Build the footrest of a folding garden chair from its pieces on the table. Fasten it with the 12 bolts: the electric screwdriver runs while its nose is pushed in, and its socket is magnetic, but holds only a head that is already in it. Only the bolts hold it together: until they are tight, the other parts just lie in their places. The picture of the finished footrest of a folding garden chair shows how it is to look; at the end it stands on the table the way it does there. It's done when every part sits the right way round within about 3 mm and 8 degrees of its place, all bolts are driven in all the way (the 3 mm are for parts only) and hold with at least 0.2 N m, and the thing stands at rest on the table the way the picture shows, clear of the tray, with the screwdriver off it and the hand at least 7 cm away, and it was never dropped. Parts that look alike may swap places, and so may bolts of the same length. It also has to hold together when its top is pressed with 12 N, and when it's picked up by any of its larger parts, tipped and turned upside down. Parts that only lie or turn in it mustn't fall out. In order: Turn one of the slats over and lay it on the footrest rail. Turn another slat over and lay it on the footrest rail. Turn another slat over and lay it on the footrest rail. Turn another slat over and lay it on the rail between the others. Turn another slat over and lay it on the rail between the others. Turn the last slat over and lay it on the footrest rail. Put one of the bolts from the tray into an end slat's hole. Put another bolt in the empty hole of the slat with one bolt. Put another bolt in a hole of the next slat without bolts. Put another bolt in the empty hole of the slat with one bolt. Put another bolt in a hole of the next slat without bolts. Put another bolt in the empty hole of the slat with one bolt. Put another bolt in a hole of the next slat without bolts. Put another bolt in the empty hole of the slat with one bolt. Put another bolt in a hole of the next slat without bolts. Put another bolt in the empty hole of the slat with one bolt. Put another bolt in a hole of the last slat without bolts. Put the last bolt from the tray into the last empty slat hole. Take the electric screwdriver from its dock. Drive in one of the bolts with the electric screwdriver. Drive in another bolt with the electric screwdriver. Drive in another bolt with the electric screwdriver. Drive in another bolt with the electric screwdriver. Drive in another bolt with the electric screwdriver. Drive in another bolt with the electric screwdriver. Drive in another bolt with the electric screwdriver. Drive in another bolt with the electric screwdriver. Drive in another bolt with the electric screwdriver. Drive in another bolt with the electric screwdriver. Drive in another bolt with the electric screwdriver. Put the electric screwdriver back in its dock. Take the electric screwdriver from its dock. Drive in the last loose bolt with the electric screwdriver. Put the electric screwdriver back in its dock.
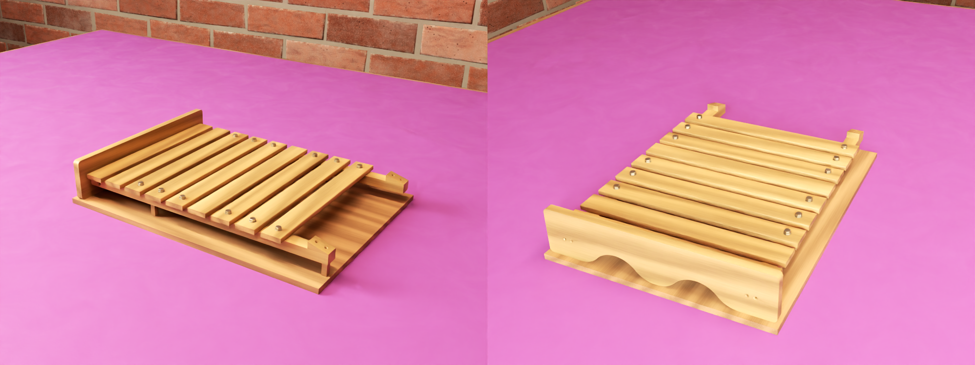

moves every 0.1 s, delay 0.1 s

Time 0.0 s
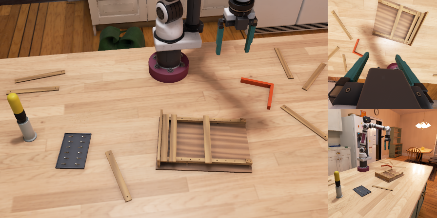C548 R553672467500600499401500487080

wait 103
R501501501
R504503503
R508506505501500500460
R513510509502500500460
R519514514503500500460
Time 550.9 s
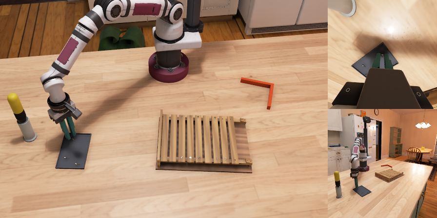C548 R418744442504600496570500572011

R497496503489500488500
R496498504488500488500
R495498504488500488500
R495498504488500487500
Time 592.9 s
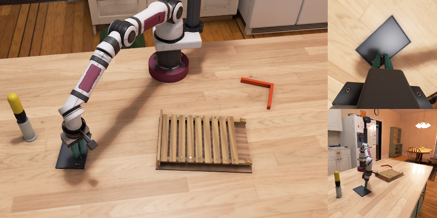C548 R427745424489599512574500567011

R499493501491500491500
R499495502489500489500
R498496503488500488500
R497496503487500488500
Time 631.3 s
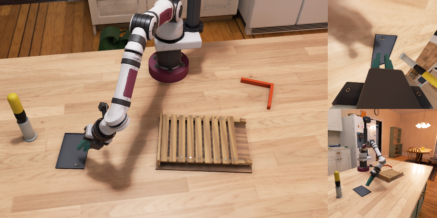C548 R431737423444581518417446486012

R503500503510485501500
R503499503510485501500
R503499503510485501500
R503499503511485501500
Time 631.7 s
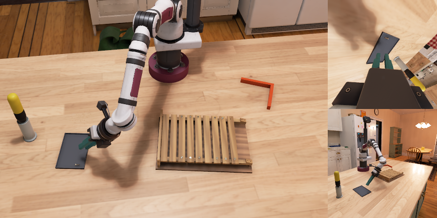C548 R432736424439577517424449459012

R502499503511486501500
R502500503511486501500
R503500502511485501500
R503500503511485501500
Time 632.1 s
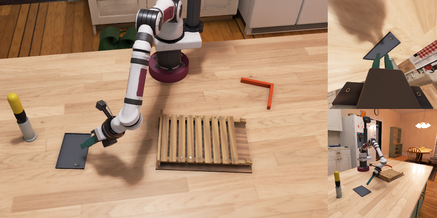C548 R433736426434574515437457435012

R503499504511486501500
R503499503511486501500
R503500502511486501500
R503501503511486501500
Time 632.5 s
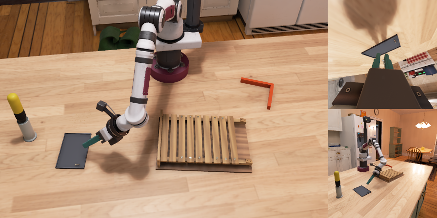C548 R434736427430571512454469417012

R503502503511486501500
R502502503511486501500
R501502502511486501500
R501503502511487501500
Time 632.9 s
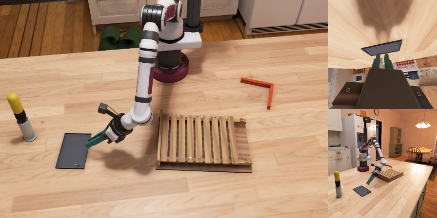C548 R435737428427568508474483405012

R500504502510488501500
R499504501508490501500
R499504501506492501500
R498505500505493501500
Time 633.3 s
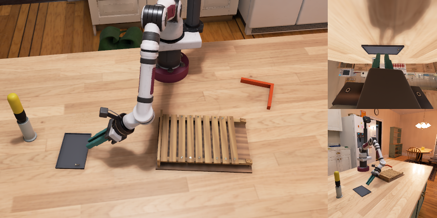C548 R435738429425566505491497400012

R498505500
R498505500501498500500
R498504500501499500500
hold
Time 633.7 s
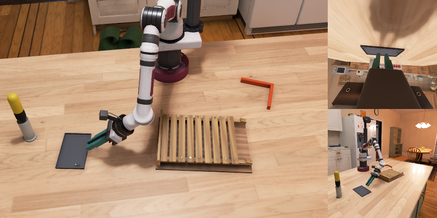C548 R434741429424565503497501400012

hold
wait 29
R500500500499501500500
R499499499499502500500
R498498498498504500500
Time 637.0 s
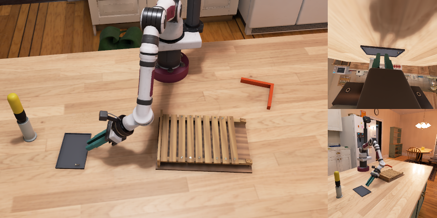C548 R434741429424565503496500400012

R497498497496507500500
R497498498494510500500
R497497498492512500500
R498498498491514500500
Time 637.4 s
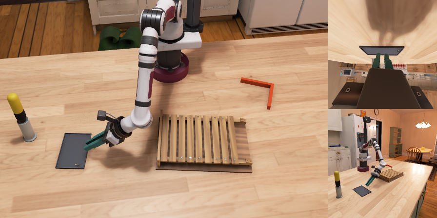C548 R433740428425565507486495401012

R498498498491516500500
R498498498491516500500
R498498498491516500500
R499498498491516500500
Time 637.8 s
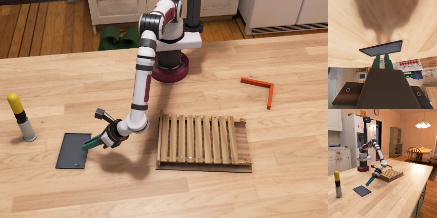C548 R432739427427567515464482409012

R499498498491516500500
R498498499491515500500
R498498499490515500500
R498498498491516500500
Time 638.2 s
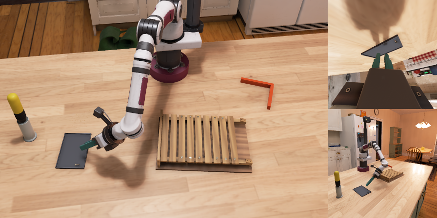C548 R432738426432570523443470423012

R498498498491516500500
R499498498491516500500
R499498497491515500500
R499498497490515500500
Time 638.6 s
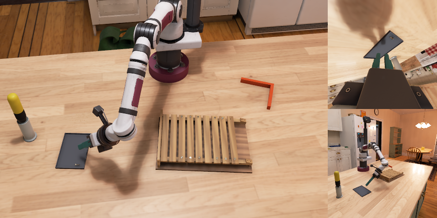C548 R431737426439573529427461445012

R499499498490516499500
R498499498491516499500
R499498497491516500500
R499498497491516500500
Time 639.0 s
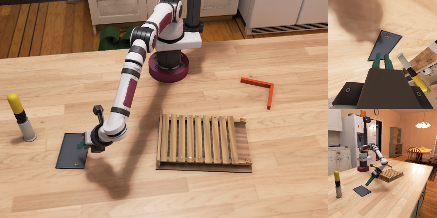C548 R430736424447578532416455470012

R499499498491515500500
R499499498491515500500
R499499497491516500500
R499499497491516500500
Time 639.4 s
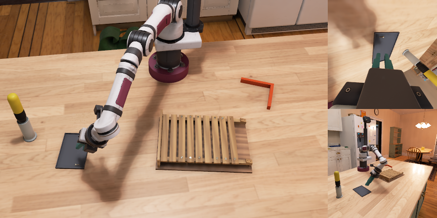C548 R430736423454583533412452497012

R499498496490516500500
R499499496490516500500
R499499497491515500500
R498499496491515500500
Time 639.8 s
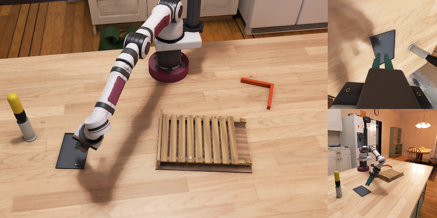C548 R430735422462587531415454526012

R498498496491516499500
R498498496491516499500
R499499495490516500500
R499499496490516500500
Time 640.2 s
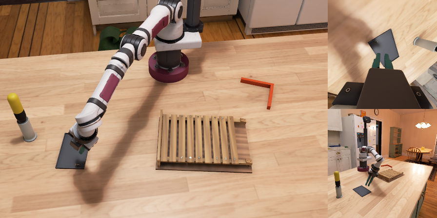C548 R429735420469591527424460551012

R498498496491515500500
R498497496491515500500
R498498496491516500500
R498499495491516499500
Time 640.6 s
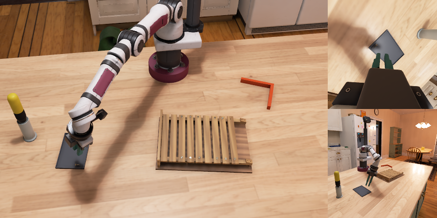C548 R428734419475595520439468573012

R498499495490516499500
R498500495490516500500
R497501495491516500500
R497502496491515500500
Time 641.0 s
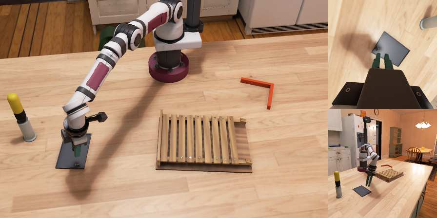C548 R428734417479597512460480589012

R498502495491514500500
R499503496492513500500
R498503497493512500500
R498504498494510500500
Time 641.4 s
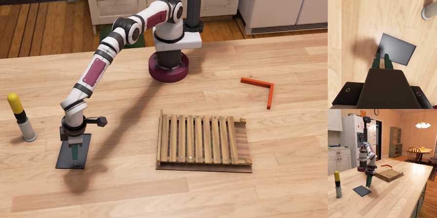C548 R427735415481598504481492598012

R499505499495507500500
R499505499497505500500
R500505499
R500504500
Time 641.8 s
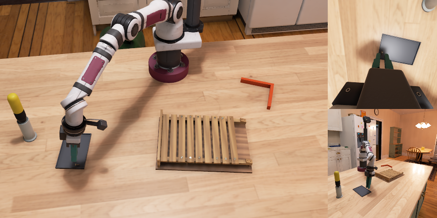C548 R426737414481598499493499600012

R500501500499500500500
hold
hold
hold
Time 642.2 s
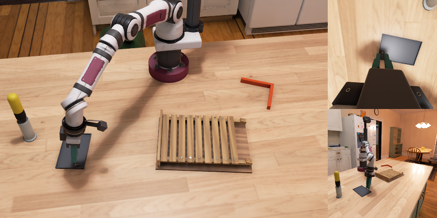C548 R426738414481598499493500600012

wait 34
R499503500
R498506500501499500500
R497511500
R496515499500498499500
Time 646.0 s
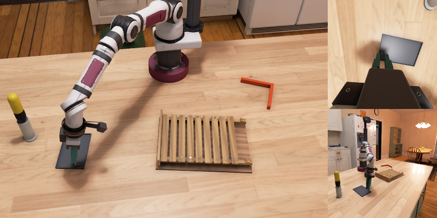C548 R426740414481598499493499600012

R496516500
R498513500
R499509500
R500506500500500500497
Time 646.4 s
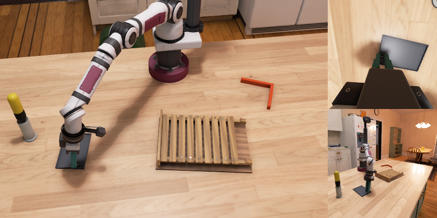C548 R424746414482598499491499600012

R500503500
R500502500500500500497
hold
hold
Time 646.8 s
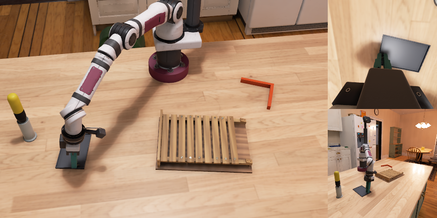C548 R424747414482598499491500600006

hold
hold
R500502501500500500506
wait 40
R500499501
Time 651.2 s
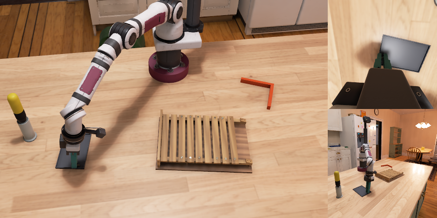C548 R424747414482598498491500600006

R500496501
R500493501501502500500
R500493501501505500497
R500494501500509500500
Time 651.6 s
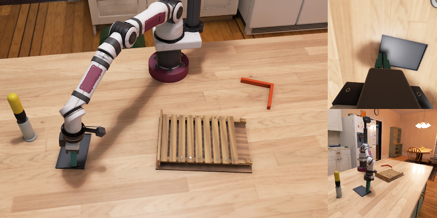C548 R424745414482598500493499600002

R500501500500499500500
hold
hold
hold
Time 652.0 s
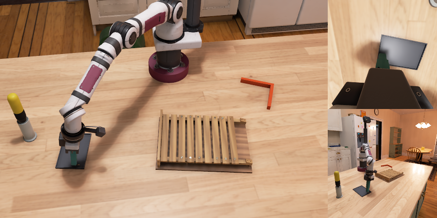C548 R424745414482598500494499600000

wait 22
R500499500500499500514
R501498501501498500512
R502496503502497500500
R503495503504494500500
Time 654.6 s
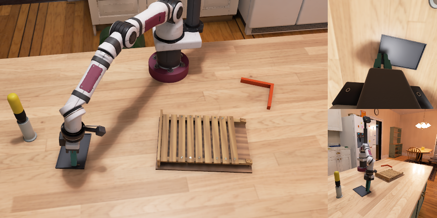C548 R425744415482598500492498600012

R503496503506490500500
R503496504507488500500
R503495504508486500500
R503495504509485500500
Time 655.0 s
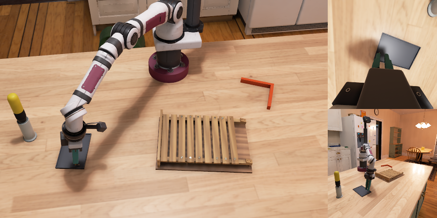C548 R426742416482598506476489597012

R503496504509484500500
R502496504509484500500
R502496505510484501500
R503496505510484501500
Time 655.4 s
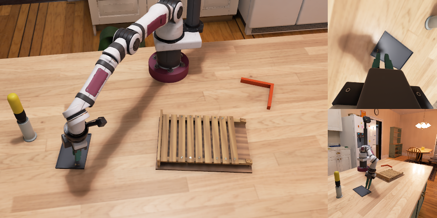C548 R427740418479597515454477586012

R503496504509484500500
R502496504509484500500
R502496504510484500500
R502496504510485500500
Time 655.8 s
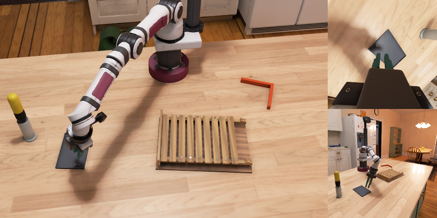C548 R428738420474594523435466568012

R502496504509485501500
R503497504509484501500
R503496504509484500500
R502496504509484500500
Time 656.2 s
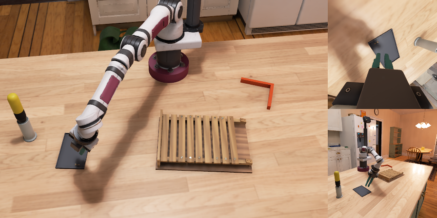C548 R429736421467590529421457545012

R502497504510484500500
R503497504510484500500
R503497504509484500500
R503498505509485501500
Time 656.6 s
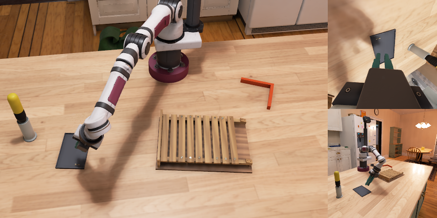C548 R430735423460586532413453518012

R502498504509485501500
R502498504509484500500
R503498504510484500500
R504498503510484500500
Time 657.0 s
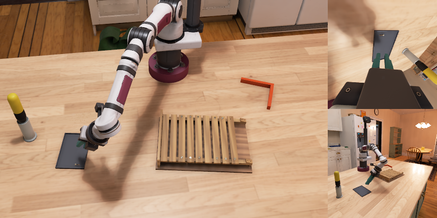C548 R431734425452581533413452490012

R503498503509484500500
R503499503509484500500
R503499503509485500500
R503499504509485500500
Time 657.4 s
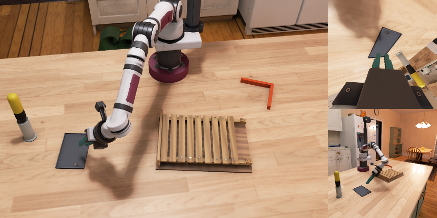C548 R432733426444576531419456462012

R503500504509484500500
R503501503510484500500
R503500502510485500500
R503501503509485500500
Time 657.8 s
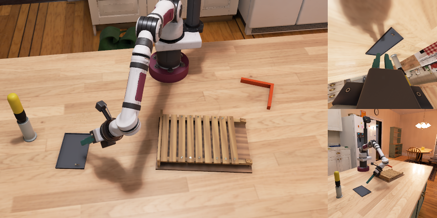C548 R434733427437572527431463438012

R503501503509484500500
R503501502509484500500
R502502501509484500500
R501503501509484500500
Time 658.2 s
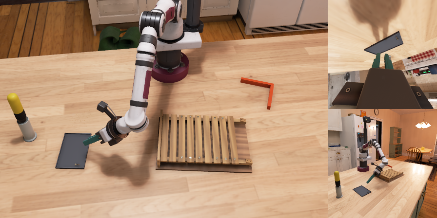C548 R435734428431569521449473419012

R501504502509484500500
R501504502509485500500
R501504501509485500500
R500504501509485500500
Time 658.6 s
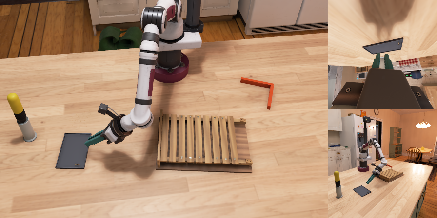C548 R435735428427567513470485406012

R500505501508486500500
R499506500507488500500
R499506500506490500500
R499506500504492500500
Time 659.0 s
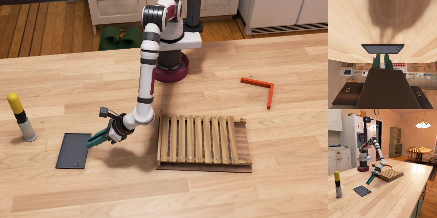C548 R435738429425565506490497401012

R498505500503495500500
R498505500502497500500
R499505499
hold
